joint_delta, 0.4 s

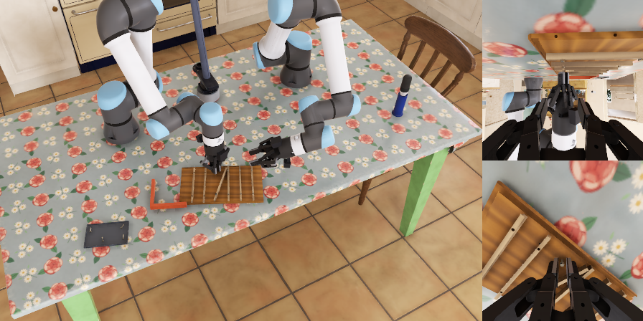R joints 18 13 126 139 90 1, 452 -153 800, 0 1 -100, -29 96 1, 12. L joints 10 32 105 104 26 54, 512 -17 853, -39 -84 -37, 90 -43 1, 48. Camera 1603 -565 2151, -62 28 -73, 42 91 -1

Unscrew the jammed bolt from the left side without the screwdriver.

R501500501503502999500 L500500499498500499500
